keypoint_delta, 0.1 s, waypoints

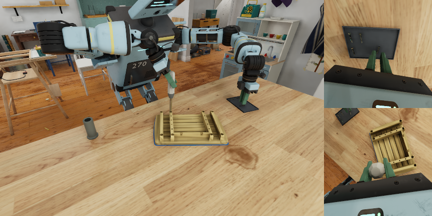R 47 313 676, 51 86 -4, -9 0 -100, 30. L 425 469 778, 0 100 0, 12 0 -99, 13. Base. Camera 506, -1 55 84, 100 1 0

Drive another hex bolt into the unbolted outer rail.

R501499499495501471500501531 L500505499500500500500500500 B500500500
